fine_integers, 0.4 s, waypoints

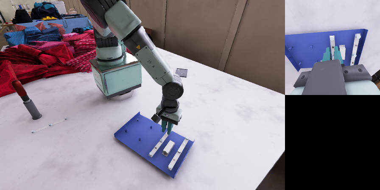R 476 2 66, 0 -1 -100, 91 42 -1, 14. Camera 772 -308 553, -69 44 -58, 56 83 -3
47627,194,6594,16905,26416,-219,1422

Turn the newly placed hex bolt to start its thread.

47710,229,5912,16105,27045,-28,1422
